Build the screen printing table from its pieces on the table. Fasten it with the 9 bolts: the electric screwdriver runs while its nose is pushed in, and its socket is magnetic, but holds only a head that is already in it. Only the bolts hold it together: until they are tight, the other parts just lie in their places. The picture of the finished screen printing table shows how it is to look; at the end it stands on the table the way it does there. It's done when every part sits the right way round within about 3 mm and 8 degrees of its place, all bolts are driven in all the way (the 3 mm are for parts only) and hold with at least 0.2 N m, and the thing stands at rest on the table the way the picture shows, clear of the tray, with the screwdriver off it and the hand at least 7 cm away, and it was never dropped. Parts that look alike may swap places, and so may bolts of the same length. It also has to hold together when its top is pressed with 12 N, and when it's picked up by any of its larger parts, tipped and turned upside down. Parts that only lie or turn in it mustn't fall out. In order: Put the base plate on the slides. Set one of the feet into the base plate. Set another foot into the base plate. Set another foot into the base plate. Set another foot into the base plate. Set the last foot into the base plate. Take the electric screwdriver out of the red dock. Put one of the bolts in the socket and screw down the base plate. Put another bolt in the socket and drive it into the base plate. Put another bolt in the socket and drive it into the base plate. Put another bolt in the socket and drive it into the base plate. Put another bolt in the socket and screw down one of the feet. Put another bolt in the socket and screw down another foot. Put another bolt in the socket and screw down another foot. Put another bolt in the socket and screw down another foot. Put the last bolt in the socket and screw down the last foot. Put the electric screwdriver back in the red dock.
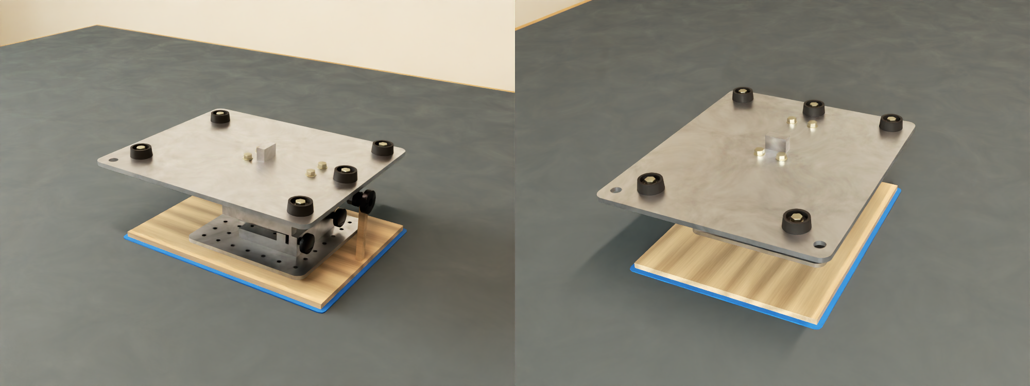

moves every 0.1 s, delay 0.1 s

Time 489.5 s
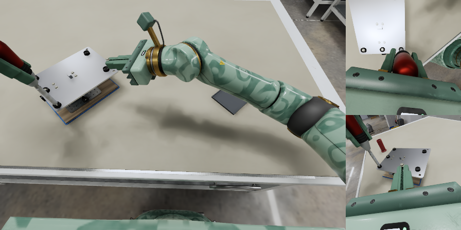C559 R448573335407528524524497597003e571576296 L420567316526595515550500413036e362538255

hold
hold
hold
hold
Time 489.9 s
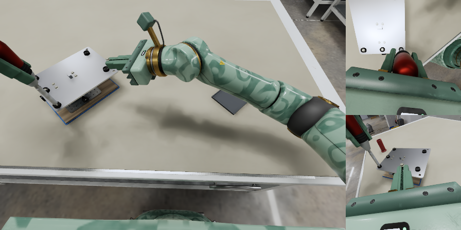C559 R448573335407528524524497597003e571576296 L420567316526595515550500413036e362538255

hold
hold
hold
hold
